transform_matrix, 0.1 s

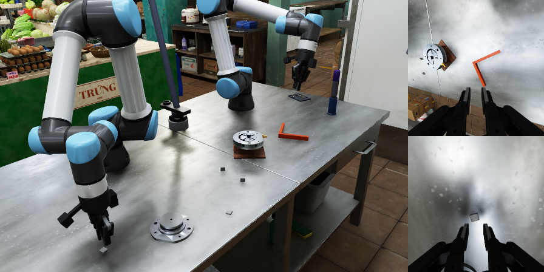R 478 -684 51, -1 0 -100, -100 8 1, 27. L 465 314 230, 0 -35 -94, 0 94 -35, 20. Camera 1184 -959 673, -65 62 -43, 70 71 -4
right matrix: -0.076 -0.997 -0.008 0.478 -0.997 0.076 0.005 -0.684 -0.004 0.009 -1.000 0.051; gripper: 0.027
left matrix: -1.000 0.003 0.001 0.465 0.003 0.938 -0.347 0.314 -0.002 -0.347 -0.938 0.230; gripper: 0.020

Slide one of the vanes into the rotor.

right matrix: 0.133 -0.991 -0.009 0.478 -0.991 -0.133 0.003 -0.682 -0.004 0.009 -1.000 0.045
